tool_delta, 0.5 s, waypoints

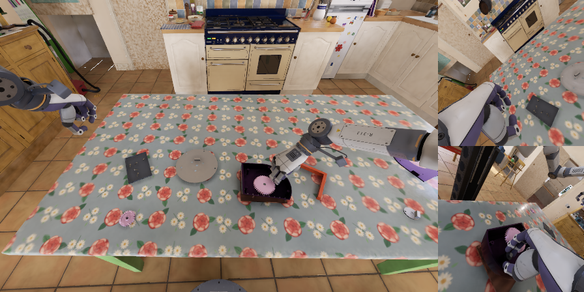R 233 553 350, -10 99 1, -89 -9 -45, 18, tips 15 32 124, 24 65 125, 6 63 125, -10 40 66, -22 39 59. L -388 328 385, -1 100 0, -2 0 -100, 11, tips 17 -29 106, 18 -65 108, 6 -43 74, -10 -40 66, -21 -39 59. Base. Camera 1379, 0 73 69, 100 0 0

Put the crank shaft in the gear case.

R502503487501501500521t501488501i500500500m501519503r500500500l500500500 L500500500500500500501t501501500i500500500m500500500r500500499l500500500 B500500500
